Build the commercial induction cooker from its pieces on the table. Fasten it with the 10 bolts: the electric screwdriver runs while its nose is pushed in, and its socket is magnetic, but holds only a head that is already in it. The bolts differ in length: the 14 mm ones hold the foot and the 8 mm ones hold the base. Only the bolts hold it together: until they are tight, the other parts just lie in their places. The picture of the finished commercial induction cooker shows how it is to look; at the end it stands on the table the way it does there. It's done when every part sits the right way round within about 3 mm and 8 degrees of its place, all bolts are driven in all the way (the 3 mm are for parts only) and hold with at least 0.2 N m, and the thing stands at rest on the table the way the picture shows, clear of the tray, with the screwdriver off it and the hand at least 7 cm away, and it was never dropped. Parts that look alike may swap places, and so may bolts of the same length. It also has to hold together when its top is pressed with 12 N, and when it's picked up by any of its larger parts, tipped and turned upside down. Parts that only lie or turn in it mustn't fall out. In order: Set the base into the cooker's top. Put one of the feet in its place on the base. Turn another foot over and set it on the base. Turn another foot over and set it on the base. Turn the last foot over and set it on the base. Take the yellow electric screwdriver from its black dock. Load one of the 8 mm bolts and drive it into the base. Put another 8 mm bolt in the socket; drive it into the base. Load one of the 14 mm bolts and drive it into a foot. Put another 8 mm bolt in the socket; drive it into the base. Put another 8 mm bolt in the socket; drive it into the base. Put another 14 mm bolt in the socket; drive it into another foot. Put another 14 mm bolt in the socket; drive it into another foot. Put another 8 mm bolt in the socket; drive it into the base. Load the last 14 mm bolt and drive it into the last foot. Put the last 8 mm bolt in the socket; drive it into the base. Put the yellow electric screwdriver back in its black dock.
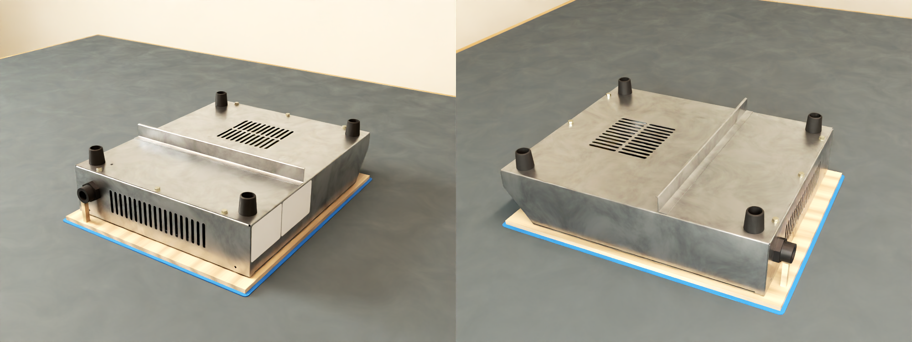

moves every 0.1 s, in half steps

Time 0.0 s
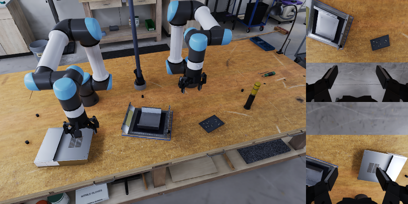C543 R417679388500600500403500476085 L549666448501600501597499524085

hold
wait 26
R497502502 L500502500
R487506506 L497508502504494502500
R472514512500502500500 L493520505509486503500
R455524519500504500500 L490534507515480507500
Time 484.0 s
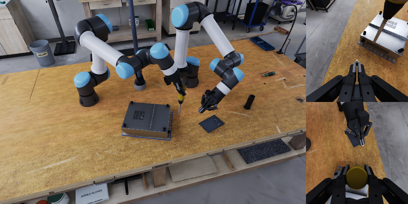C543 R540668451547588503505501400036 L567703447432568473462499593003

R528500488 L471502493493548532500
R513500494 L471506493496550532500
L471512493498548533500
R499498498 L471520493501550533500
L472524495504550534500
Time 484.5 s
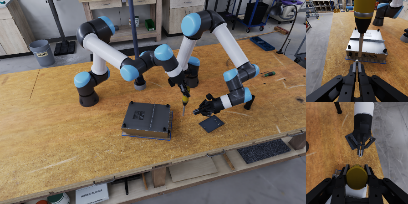C543 R544669449548588502505500400036 L559705446411545506506499600003

L474530494508550533500
L474536494511550534500
L474542494513550532500
L475548496516548530500
L473552497517548527500
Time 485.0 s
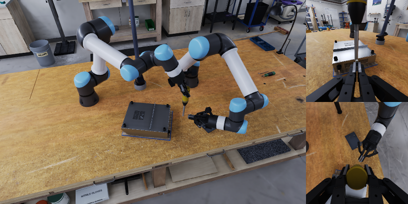C543 R544669449548588502505500400036 L552714444415517549550499587003

L473550499517542525500
L471540508514532520500
L476526514511520512500
L479512515506512505500
R500498500 L485504513
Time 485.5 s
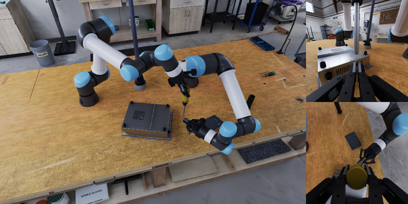C543 R544669449548588503505500400036 L545722446429499570570500571003

L489500508
L495500503
hold
hold
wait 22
R500500500
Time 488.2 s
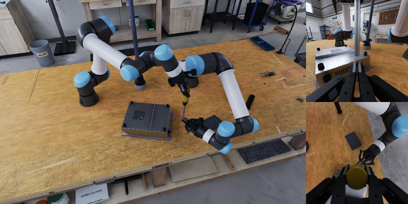C543 R544669449548588503505500400036 L544722447429499570570500571003

R499502498
R498506497
R498510497
R496510498 L500498500
R497508500
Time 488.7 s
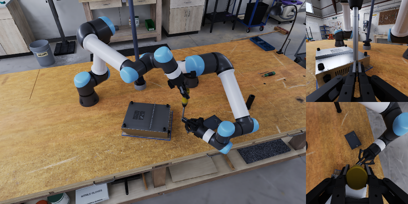C543 R544671448548588503505500400036 L544722447429499570570500571003

R498504501
R498504501
R498504501
R500502500 L500502500
R498502501 L500500500500500500514
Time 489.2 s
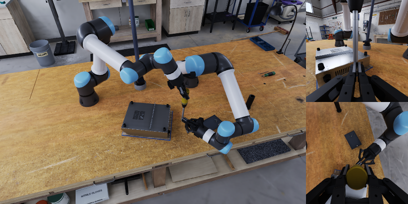C543 R543673448548588503505500400036 L544723447429499570570500571003

L500498500500500500497
hold
R498502501
hold
hold
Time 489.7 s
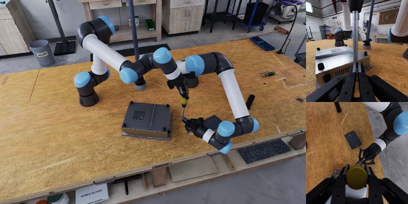C543 R543673449548588502505500400036 L544722447429500570570500571002

L500500500
hold
R500502500
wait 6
R501500502
R502500503
R503500505
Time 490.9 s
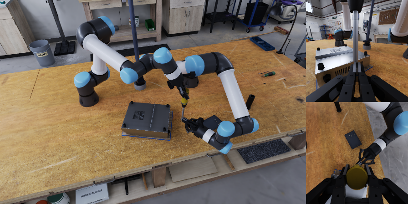C543 R543673449548588502505500400036 L544723447429500570570500571002

R502502503
R500504503
R498508501
R500510500
hold
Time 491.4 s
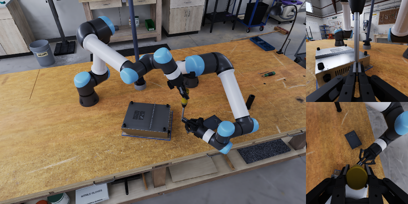C543 R543674450548588502505500400036 L544723447429500570570500571002

R502508499
hold
R502506499
R500500500
R501494502
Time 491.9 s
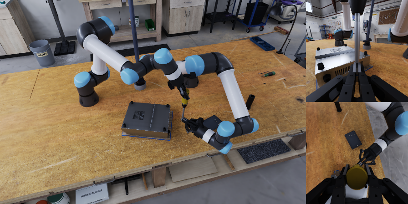C543 R544674449548588502505500400036 L544723447429500570570500571002

hold
hold
hold
hold
hold
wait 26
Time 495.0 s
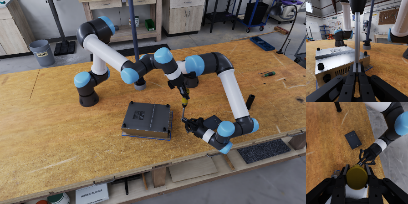C543 R544673450548588502505500400036 L544723447429499570570500571001

L500500500500500500503
hold
hold
hold
R500494500 L500500497
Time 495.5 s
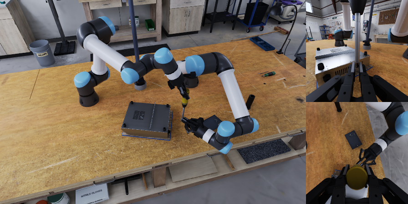C543 R544673450548588502505500400036 L544723447429499570570500571008

R498488501 L507502493
R497478502 L513504491499500498500
R485474506 L523506491493500493500
R471474515 L531508493486498488500
R451482527 L540510501480496478500
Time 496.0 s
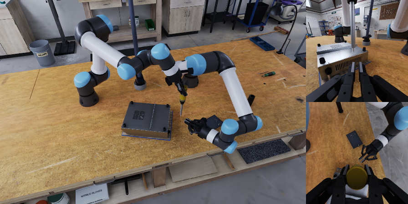C543 R539668452548588502505500400036 L550724445428509569569500572008

R431494538 L544512513473496468500
R417500546 L545510520466496462500
R411504547 L548512520464496459500
R408506550 L548512520462496456500
R408508550 L548510523462496456503
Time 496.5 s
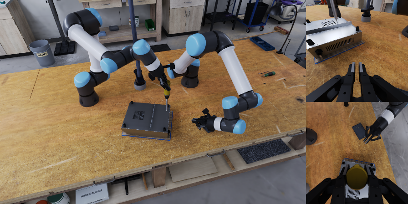C543 R516669465549587502505500400036 L563728450437553557566499575008

R408506550 L549510524462496456500
R408506550 L550510523462496456500
R408506550 L549510522464496455500
R409508549 L548510523465496454500
R406506551 L550508523465496454500
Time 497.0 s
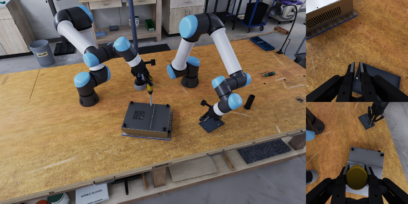C543 R492672479549587502505500400036 L576731456463588531562499578011

R408506550 L551508521465496454500
R408506550 L551510521465496454500
R409508549 L549510522465496454500
R416508547 L548508523467496452500
R423510544 L548506523467494452500
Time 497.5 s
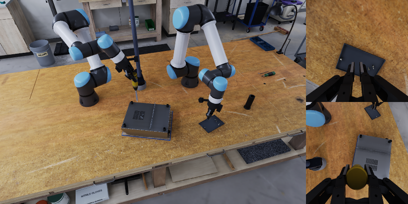C543 R468674492549587502505500400036 L590733462502600499558499581011

R440510532 L550508523470494453500
R462508519 L549510522471496455500
R480506509 L545512520473496458500
R492502503 L537514518476496463500
L525516512483498473500
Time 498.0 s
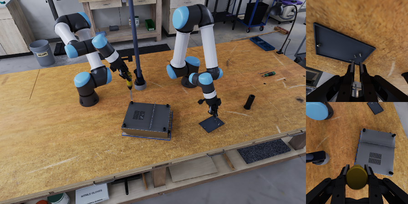C543 R460676497548588502505500400036 L602736467538590476555500584011

R500498500 L515516507491500484500
L507512503497500492500
L503508500
hold
hold
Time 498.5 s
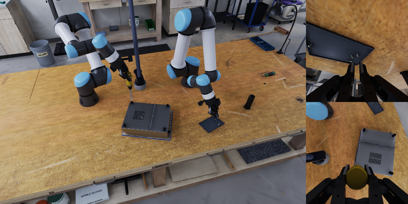C543 R460676496548588503505500400036 L604738468542587474555499584011

hold
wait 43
L500504500
L500510500
L501514502
L501514502
